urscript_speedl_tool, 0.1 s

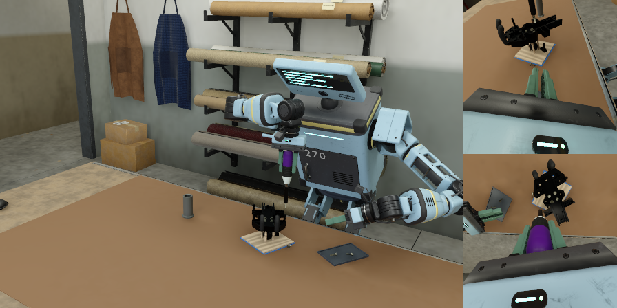R 203 540 1482, 0 100 -3, -95 0 31, 34. L 352 710 1417, -83 43 36, 52 34 78, 8. Base. Camera 822, 0 31 95, 100 -2 0

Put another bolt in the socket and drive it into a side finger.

speedl(in_tool([-0.016, 0.221, 0.012, 0.00, 0.00, 0.00]), a=5) # right
rq_move(254) # right
speedl(in_tool([-0.049, 0.031, -0.017, -0.37, -0.56, 1.22]), a=5) # left
rq_move(235) # left
set_base([0.000, 0.000, 0.00])
